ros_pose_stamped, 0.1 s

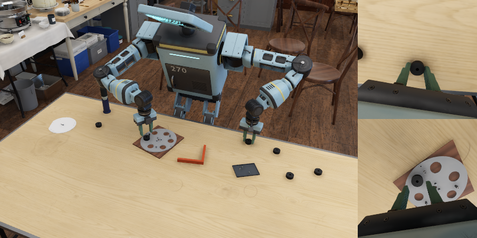R 439 -110 62, -1 0 -100, -79 61 0, 45. L 257 410 19, 0 0 -100, -12 -99 0, 35. Base. Camera 1605 540 1090, -76 -30 -58, -37 93 0
right_pose: {position: {x: 0.4385, y: -0.1096, z: 0.0622}, orientation: {x: 0.439, y: -0.898, z: -0.001, w: 0.003}}
right_gripper: {position: 0.0446}
left_pose: {position: {x: 0.2573, y: 0.4100, z: 0.0189}, orientation: {x: 0.998, y: -0.062, z: 0.002, w: 0.002}}
left_gripper: {position: 0.0345}
base: {forward: 0.0000, left: 0.0000, turn_left: 0.000}

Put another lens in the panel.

right_pose: {position: {x: 0.4384, y: -0.1134, z: 0.0622}, orientation: {x: 0.445, y: -0.896, z: -0.001, w: 0.003}}
right_gripper: {position: 0.0486}
left_pose: {position: {x: 0.2573, y: 0.4100, z: 0.0224}, orientation: {x: 0.998, y: -0.062, z: 0.002, w: 0.002}}
left_gripper: {position: 0.0201}
